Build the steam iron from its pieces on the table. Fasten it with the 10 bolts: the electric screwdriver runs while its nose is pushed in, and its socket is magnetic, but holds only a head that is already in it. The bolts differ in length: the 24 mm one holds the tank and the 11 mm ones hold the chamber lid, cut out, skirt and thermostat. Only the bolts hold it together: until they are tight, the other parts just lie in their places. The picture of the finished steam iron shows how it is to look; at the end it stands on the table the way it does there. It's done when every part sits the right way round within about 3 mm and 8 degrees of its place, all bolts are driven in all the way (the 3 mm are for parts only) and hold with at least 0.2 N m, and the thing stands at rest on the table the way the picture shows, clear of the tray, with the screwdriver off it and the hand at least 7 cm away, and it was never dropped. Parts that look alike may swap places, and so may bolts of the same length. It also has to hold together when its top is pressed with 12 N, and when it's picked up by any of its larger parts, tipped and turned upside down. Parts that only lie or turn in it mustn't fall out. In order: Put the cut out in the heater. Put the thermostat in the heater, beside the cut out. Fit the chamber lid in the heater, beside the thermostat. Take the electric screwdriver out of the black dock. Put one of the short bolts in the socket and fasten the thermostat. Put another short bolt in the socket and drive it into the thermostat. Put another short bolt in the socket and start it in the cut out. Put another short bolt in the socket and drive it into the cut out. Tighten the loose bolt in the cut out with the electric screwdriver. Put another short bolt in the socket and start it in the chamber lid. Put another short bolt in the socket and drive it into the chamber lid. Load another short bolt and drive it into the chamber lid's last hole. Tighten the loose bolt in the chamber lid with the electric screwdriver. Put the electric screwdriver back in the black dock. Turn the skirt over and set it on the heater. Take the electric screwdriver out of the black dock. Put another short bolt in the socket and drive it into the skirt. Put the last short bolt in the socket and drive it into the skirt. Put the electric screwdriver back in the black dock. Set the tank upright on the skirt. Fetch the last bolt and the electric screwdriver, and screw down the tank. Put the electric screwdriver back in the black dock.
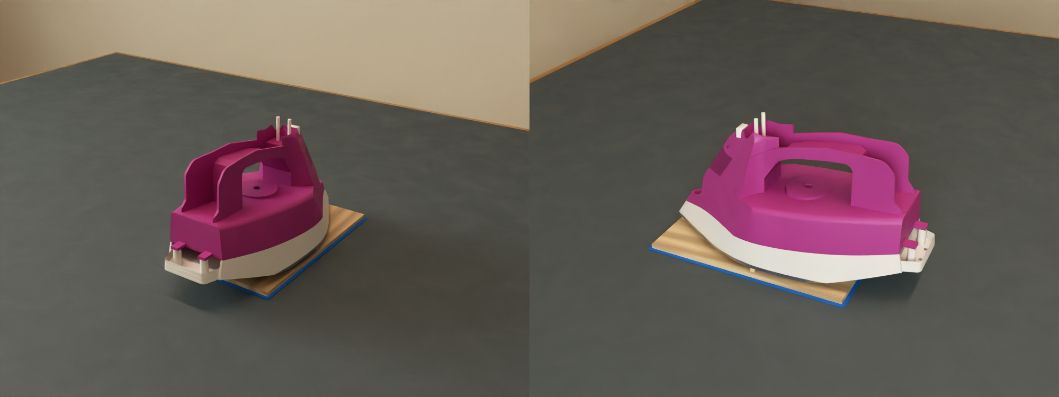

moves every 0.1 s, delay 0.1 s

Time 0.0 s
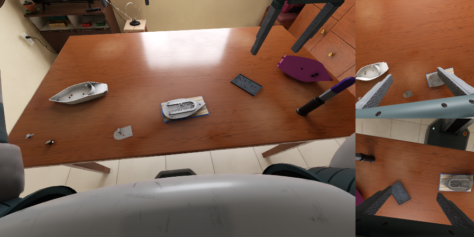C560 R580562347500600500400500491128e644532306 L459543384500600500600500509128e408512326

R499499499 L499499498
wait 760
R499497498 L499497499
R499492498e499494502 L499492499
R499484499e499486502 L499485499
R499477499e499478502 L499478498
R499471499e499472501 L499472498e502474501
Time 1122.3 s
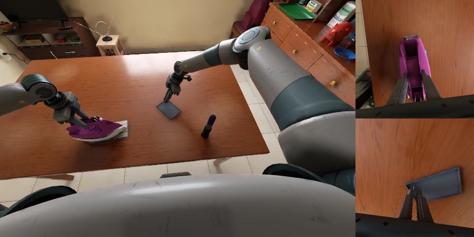C560 R482671383460591490522499402010e564560347 L386647326500600500478500598036e339562256

hold
L502499500
hold
L501500501
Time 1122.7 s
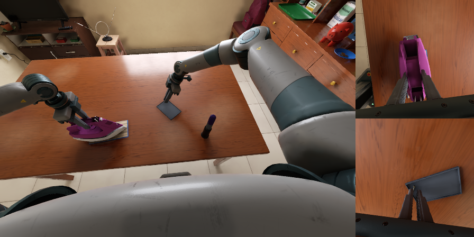C560 R482671383460591490522499402010e564560347 L386647326499600500479500598036e339562257

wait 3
L501500500
hold
L500501499
hold
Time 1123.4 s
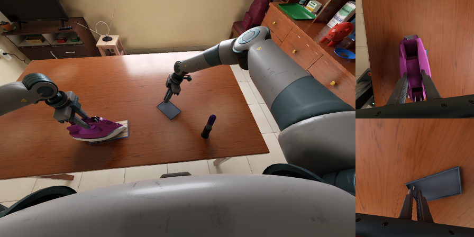C560 R482671383460591490522499402010e564560347 L386647326500600499479501598036e339562257

hold
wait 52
L501500499
L501499500
L501499500500500502500
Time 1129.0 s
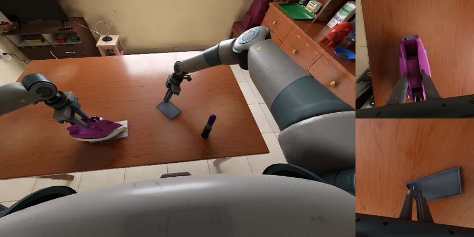C560 R482671383460591490522499402010e564560347 L386647326500600500479500598036e339562257

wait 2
L501500500
hold
L500500500
hold
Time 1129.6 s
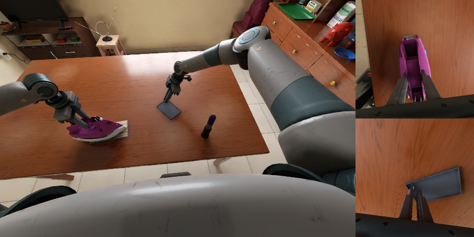C560 R482671383460591490522499402010e564560347 L386647326499600499479500598036e339562258

hold
L499500499
L500500498
hold
hold
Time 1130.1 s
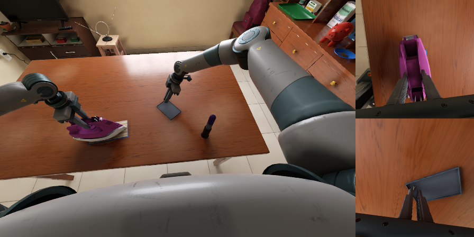C560 R482671383460591490522499402010e564560347 L386647326500600500479500598036e339562257

L501499499
hold
L501499500
hold
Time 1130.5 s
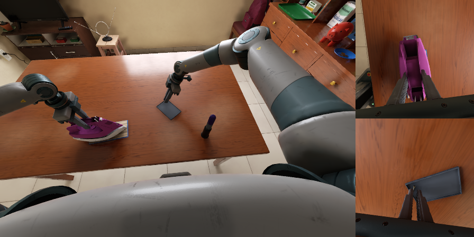C560 R482671383460591490522499402010e564560347 L386647326499600500479500598036e339562257

L500500500
hold
L500501499
hold
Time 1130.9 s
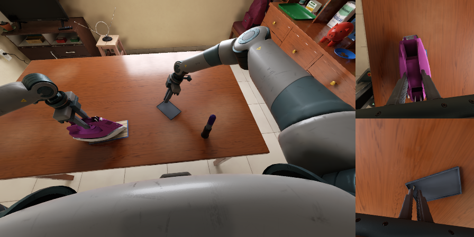C560 R482671383460591490522499402010e564560347 L386647326500600499479500598036e339562257

hold
hold
hold
hold
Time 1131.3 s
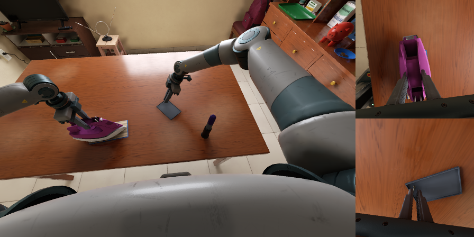C560 R482671383460591490522499402010e564560347 L386647326499600500479500598036e339563257

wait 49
L501499499
L501500499
hold
L501502499
L501503499
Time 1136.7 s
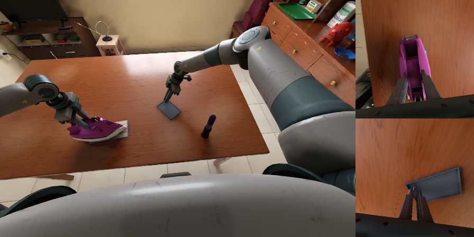C560 R482671383460591490522499402010e564560347 L386648326499600500479500598036e339563257

L501504499
L501503499
L501502499
L501502499
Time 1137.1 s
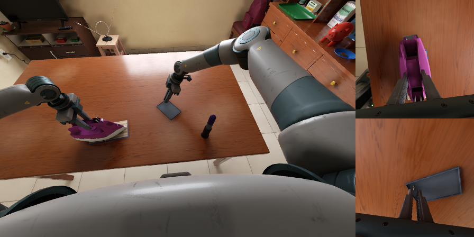C560 R482671383460591490522499402010e564560347 L386649326499600500479500598036e340563257

hold
hold
hold
hold
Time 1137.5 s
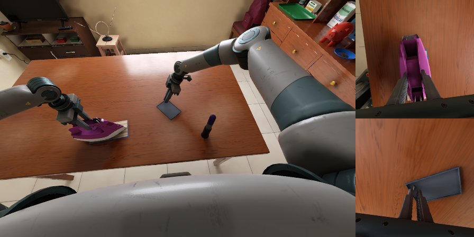C560 R482672383460591490522499402010e564560347 L386650326499600500479500598036e340564258

hold
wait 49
L501499499500500500514
L501499499500500500512
hold
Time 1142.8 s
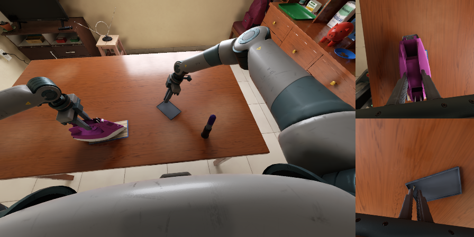C560 R482671383460591490522499402010e564560347 L386650326499600500479500598047e340564258

hold
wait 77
R501500500
R501502501
R501505502
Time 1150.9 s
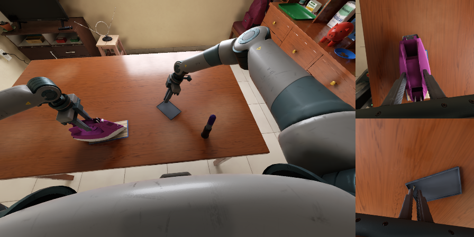C560 R482672383460591490522499402010e564560347 L386650326499600500479500598048e340564258

R501507502501500500500
R501507501
R501506500
R501504498
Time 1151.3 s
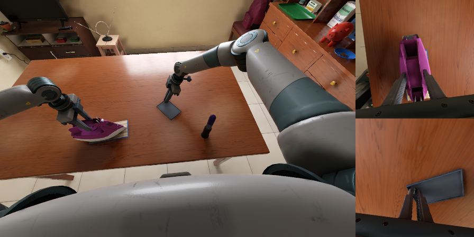C560 R482674384460591491522500402010e563562347 L386650326499600500479500598048e340564258

R501502498
hold
hold
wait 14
R501499499500500500497
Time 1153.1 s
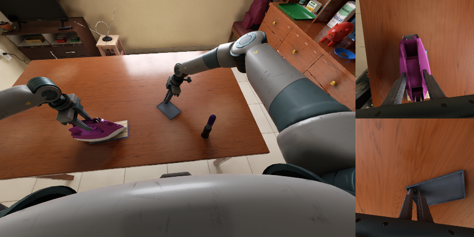C560 R482675384460591491522500402010e563563347 L386650326499600500479500598048e340564258

hold
R501499499500500500497
hold
hold
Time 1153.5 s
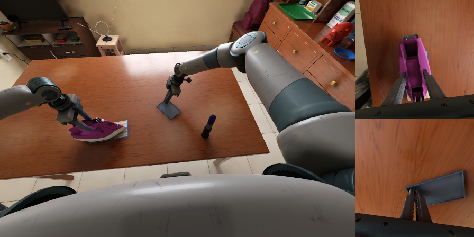C560 R482675384460591491522500402006e563563347 L386650326499600500479500598048e340564258

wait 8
R501499498
R504497494
R506496491
R507498490
R506500492500499500504 L501498499
R504501495
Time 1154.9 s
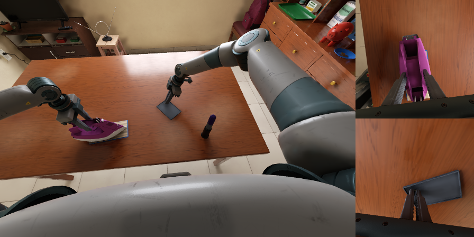C560 R483675382461591491522500402006e565561347 L386650326499600499479500598048e340564258

R503498497
R501493498500500499500
R500490499501500494500e488489502
R499491499504500482500e463481501 Le500500502
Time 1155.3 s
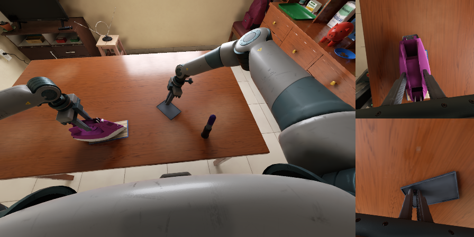C560 R484674381461592491522500403010e565560347 L386650326499600499479500598048e340564258

R498496498506500472500e442483499
R496498499508500468500e434490495
R498501499507500472500e441502493
R499500500505500482500
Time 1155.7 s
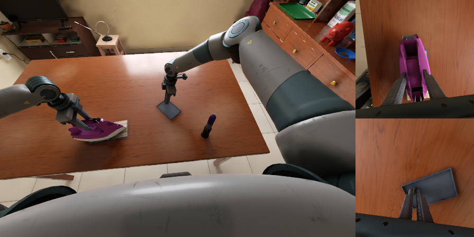C560 R483672380484599495522499403010e551553347 L386649326499600500479500598048e339563258

hold
hold
hold
hold
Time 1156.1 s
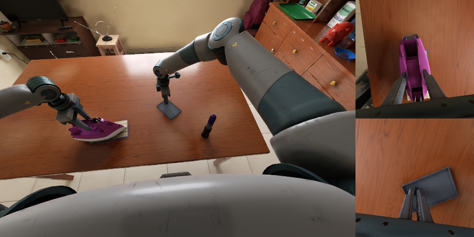C560 R483673381500600499522499403010e542554346 L386650326499600500479500598048e340563258

hold
hold
hold
hold
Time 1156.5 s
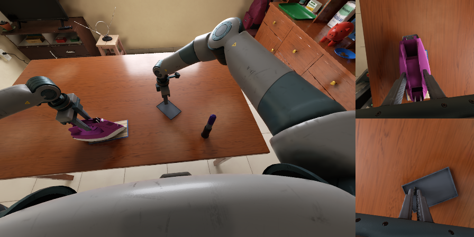C560 R483673381500600499522499403010e542554346 L386650326499600500479500598048e340563258

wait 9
R501500499500501500500
R500503499500503500500e499511499
R499505500500504500500
R499507499e500518498
R500507499501502500500
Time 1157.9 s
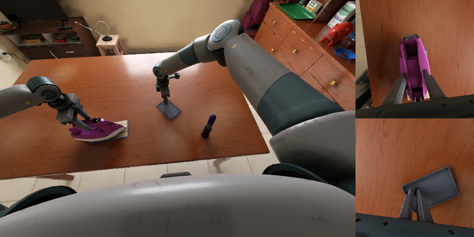C560 R482674381500600499520499402010e542556346 L386650326499600500479500598048e340563258

R501506498
hold
R501501499500500500500
hold
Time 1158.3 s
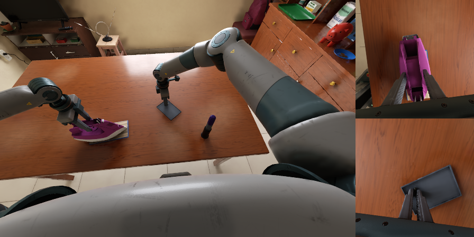C560 R482677381500600500518500402010e542560346 L386651326499600499479500598048e340564258

hold
hold
hold
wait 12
R501500499500500500497
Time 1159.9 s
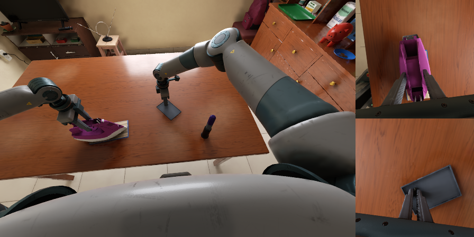C560 R482677381501600500518500402010e542560346 L386651326499600500479500598048e340564258

hold
R501500499500500500497
hold
hold
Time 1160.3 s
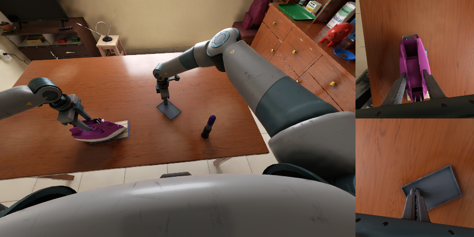C560 R482677381501600500518499402001e542560346 L386651326499600500479500598048e340564258

hold
hold
R501500498500500500506
hold
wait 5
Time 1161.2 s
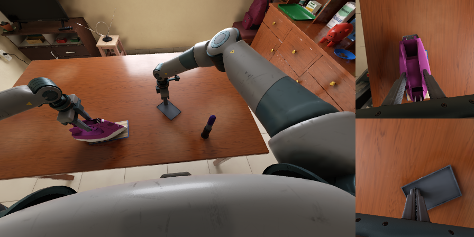C560 R482677381501600500518499402002e542560346 L386651326499600500479500598048e340564258

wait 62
R501499499500500500490 L501498499
R501492499 L501490499
R502482499 L501480499
R507468499500498500500 L502467499
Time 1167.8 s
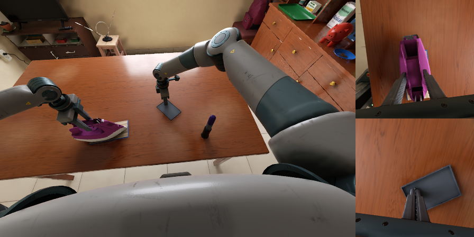C560 R482676381501600499518499402001e542560345 L386650326499600500479500598048e340563258

R514457498500495500500 L506459499500501500500
R525450498500493500500 L520457499500502500500
R534447497500491500500 L538461499500503500504
R540448497499488500500 L553469499500504501500
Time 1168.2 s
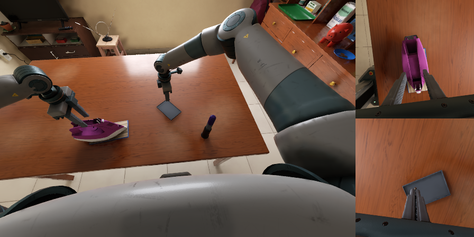C560 R487663381501600500523500403001e548549347 L389637326499600500480500598048e339560257

R543449496499486500500 L562475498500505501500
R544450496499483500500 L565479498500506500500e519504548
R545451496500481500500 L566481499500507500500
R546452496500478500500 L566482499500508500500
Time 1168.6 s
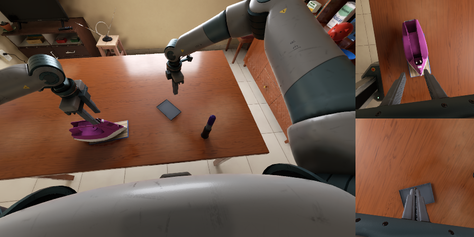C560 R501646379500600500539500408001e564535347 L409629326499600500486499599052e343561269

R547453495500476500500 L567483498499509500500
R548453496499475499500 L567484498499510499500
R548454496499475499500 L568484499500511499500e541501559
R549455496499475499500e546477482 L568485499500512499500
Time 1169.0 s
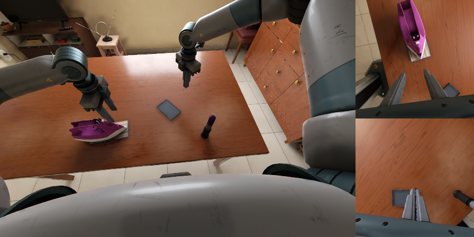C560 R516630378500600501563500422001e581524343 L431624325499600500496500600052e353563288

R548455496500475500500 L568486498500512500500
R549455496500477500500 L568487498500513500500
R549456496500479500500 L568488498500513500500
R550456496499482499500 L568489499500514500500
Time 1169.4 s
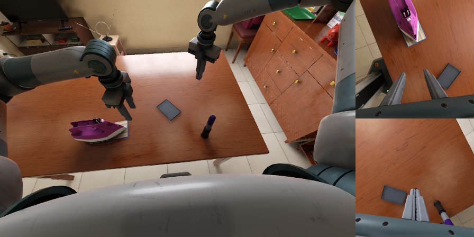C560 R532615377500600501582501443001e597515336 L453619325499600500511500599052e369562308

R549456496499484499500 L568490498500514499500e562490544
R548456496500486500500 L568491498500514499500e562480540
R546458496500488500500 L567491498500513499500
R541463496500491500500 L567492498500513499500
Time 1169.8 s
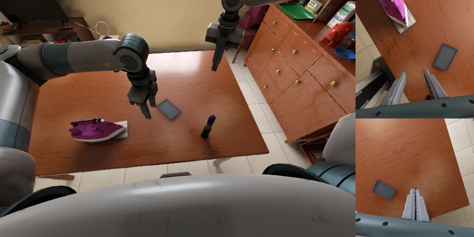C560 R548600376500600501591501459001e612510327 L476616325499600500527500596052e390559323

R533471496500493499500 L568492497500512499500
R520481497 L567493498500511499500
R509490498 L567493498500510499500
L567494498500509499500
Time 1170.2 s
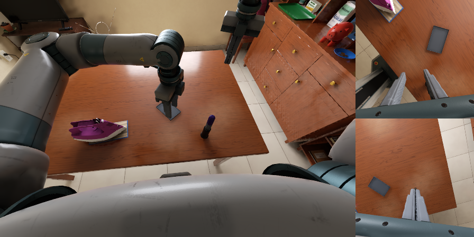C560 R558592375500600501594500467001e621508320 L498613324499600500540501592052e412556333

L567495498501509499500
L567497498501507499500
L567499498501507499500
L565502499501506499500
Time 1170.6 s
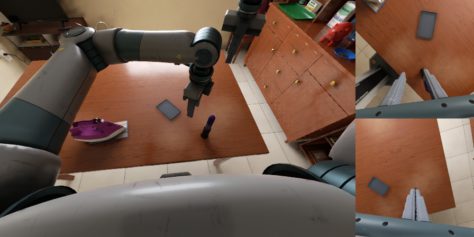C560 R559591375501600501594500467001e621508319 L521612324499600500548501587052e436554337

L561506499501505499500
L546513499501504499500
L529518499
L513517499
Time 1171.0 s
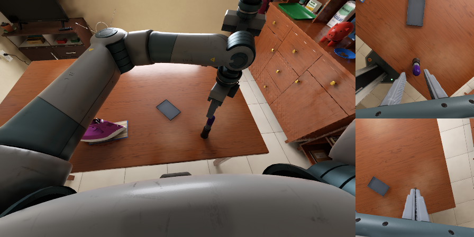C560 R559591375500600501594500467001e621508319 L540615324499600500553501585052e456554336

L504511499
L500505499
hold
hold
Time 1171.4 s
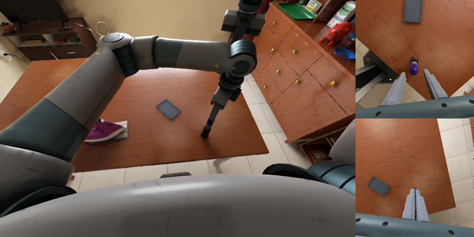C560 R559591375500600501594500467001e621508319 L542619324499600500554500584052e459557335

hold
hold
hold
hold
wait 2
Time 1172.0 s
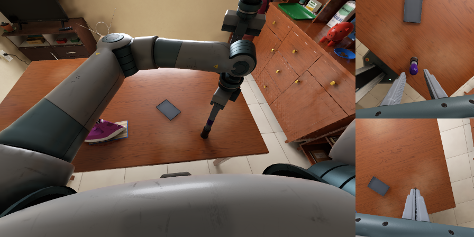C560 R559591375500600501594500467001e621508319 L542619324500600501554500584052e459557335

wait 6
L499500498
L498505498
L497513497499499499500
L497523497
L497532497
L498538498
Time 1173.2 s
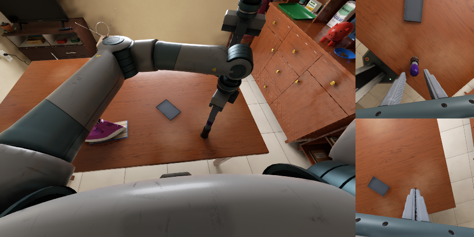C560 R559591375500600501594500467001e621508319 L542623323500600500553500585052e458560335

L498541498
L499540498
L499537499
L500531499
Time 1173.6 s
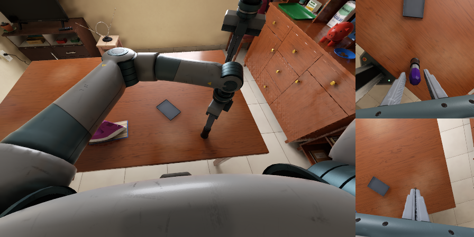C560 R559591375500600501594500467001e621508319 L542636323500600500553500585052e457568334

L499524499
L500518498
L500515498
L499510499
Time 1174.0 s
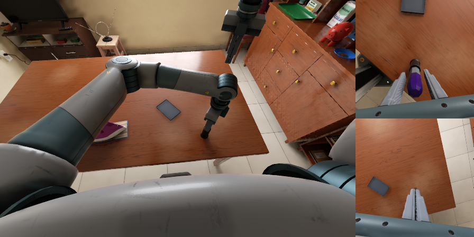C560 R559591375500600501594500467001e621508319 L542646323500600500553500585052e458573333

L499505499
hold
hold
hold
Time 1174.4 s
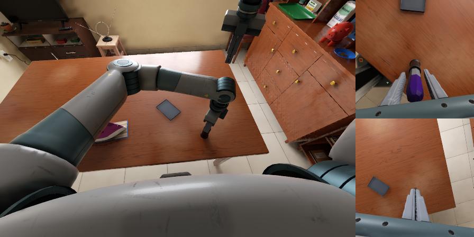C560 R559591375500600501594500467001e621508319 L542649323500600500553500585052e458575332

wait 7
L499499499500500500460
L499499499500500500460
L499499499500500500460
L499499498500500500490
L499499498500500500490
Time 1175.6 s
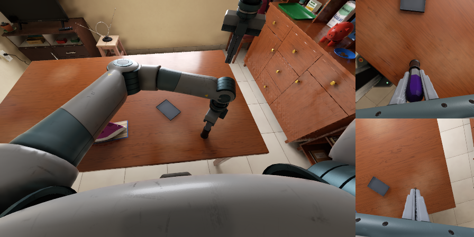C560 R559591375500600501594500467001e621508319 L542648323500600500553500585029e457575332

L499499498500500500490
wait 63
L499492498
L499482498
L499468498
R498499498 L499458499
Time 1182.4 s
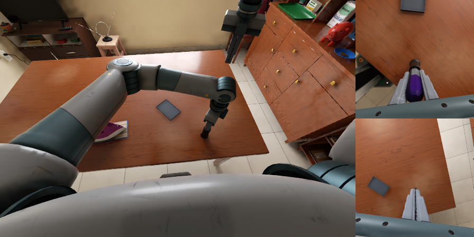C560 R559591375500600501594500467001e621508319 L542647323500600500553500585029e457574332

R490502497499498502500 L499454499
R479506494499494504500e493504507 L499453499
R464512491498489508500 L498453499
R451516488498484511500 L497452499500499500500
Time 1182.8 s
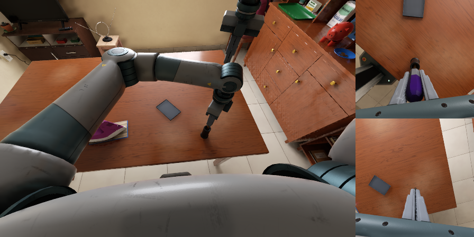C560 R556592375499600500595501469001e620508320 L542633323500600500553500585029e457565334

R441519486499478515500 L486452502500497500500
R435519485500473519500 L473452506500494500500
R433519484501468523500e496536516 L459455510500491500500
R433518484503465527500 L451457512500489500500
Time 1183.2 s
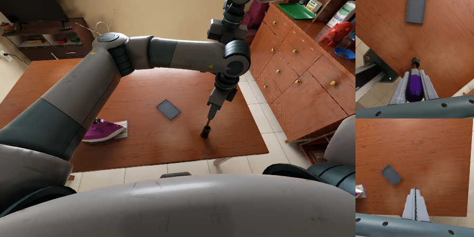C560 R539598371484599497598515491001e617514325 L538617324500600500551500586029e454556336

R437517484506464530500 L446461513500486500500
R442515485508464532500 L444463513499483500500e445475499
R446513486511465532500e507559506 L443465514499481501500e442466496
R448511487514467533500 L442467514499479501500
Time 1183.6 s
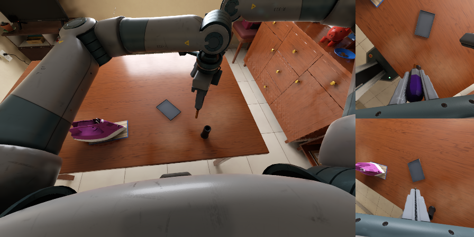C560 R518604366457590489584544531001e618529329 L522604328501600500537500593029e438548337

R448508487517469534500 L441467515500476501500
R449509487519471534500 L440470514500474500500
R450509488521473535500 L440470515500474500500
R449509488523475535500 L441471515499474500500e445482482
